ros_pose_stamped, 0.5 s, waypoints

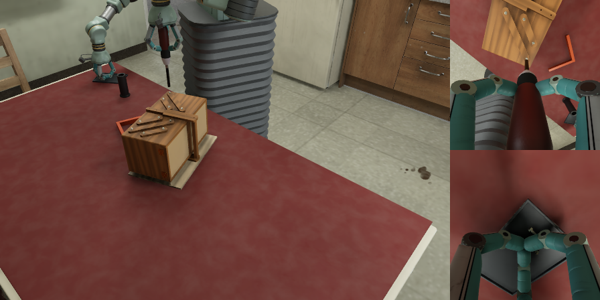R 574 -226 0, 5 9 -99, -34 -94 -10, 1, tips 0 -9 130, 7 3 128, -8 3 129. L 374 358 344, 0 2 -100, 99 17 1, 25, tips 0 22 132, 18 -9 131, -17 -8 131. Base. Camera 634 1547 835, -29 -74 -61, -93 37 -1
right_pose: {position: {x: 0.5743, y: -0.2263, z: -0.0002}, orientation: {x: -0.984, y: 0.174, z: -0.017, w: 0.048}}
right_gripper: {position: 0.0009}
right_thumb: {thumb_x: 0.0000, thumb_y: -0.0086, thumb_z: 0.1300}
right_index: {index_x: 0.0071, index_y: 0.0028, index_z: 0.1285}
right_middle: {middle_x: -0.0084, middle_y: 0.0034, middle_z: 0.1292}
left_pose: {position: {x: 0.3739, y: 0.3581, z: 0.3441}, orientation: {x: -0.645, y: -0.764, z: -0.010, w: 0.007}}
left_gripper: {position: 0.0250}
left_thumb: {thumb_x: 0.0000, thumb_y: 0.0225, thumb_z: 0.1315}
left_index: {index_x: 0.0177, index_y: -0.0092, index_z: 0.1314}
left_middle: {middle_x: -0.0171, middle_y: -0.0084, middle_z: 0.1314}
base: {forward: 0.0000, left: 0.0000, turn_left: 0.000}

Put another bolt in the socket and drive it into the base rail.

right_pose: {position: {x: 0.5728, y: -0.2267, z: 0.0004}, orientation: {x: -0.984, y: 0.171, z: -0.012, w: 0.048}}
right_gripper: {position: 0.0000}
right_thumb: {thumb_x: 0.0000, thumb_y: -0.0085, thumb_z: 0.1305}
right_index: {index_x: 0.0043, index_y: 0.0026, index_z: 0.1282}
right_middle: {middle_x: -0.0047, middle_y: 0.0028, middle_z: 0.1284}
left_pose: {position: {x: 0.3743, y: 0.3577, z: 0.3447}, orientation: {x: -0.646, y: -0.763, z: -0.008, w: 0.005}}
left_gripper: {position: 0.0113}
left_thumb: {thumb_x: 0.0000, thumb_y: 0.0075, thumb_z: 0.1207}
left_index: {index_x: -0.0013, index_y: 0.0047, index_z: 0.1144}
left_middle: {middle_x: -0.0030, middle_y: 0.0005, middle_z: 0.1214}
base: {forward: 0.0001, left: 0.0000, turn_left: 0.000}
